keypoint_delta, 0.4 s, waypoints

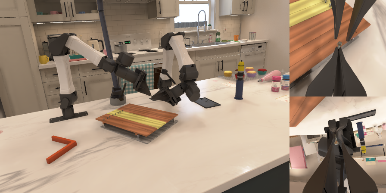R -1 299 987, 86 50 6, -7 0 100, 14. L 25 318 988, -87 49 -6, -7 0 100, 2. Camera 412, -2 30 95, 100 7 0

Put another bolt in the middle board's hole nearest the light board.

R505504499 L500500500500500495500500504
